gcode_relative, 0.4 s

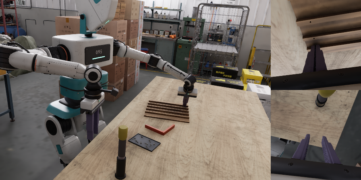R 420 -331 177, 0 0 -100, 34 -94 0, 38. L 487 563 34, -20 46 -86, -92 -39 0, 2. Base. Camera 982 -924 678, -50 80 -35, 83 55 7

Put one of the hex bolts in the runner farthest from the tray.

T2 G91 G1 X0.0 Y0.0 Z0.0 A0.0 B0.0 C0.0 S12.8
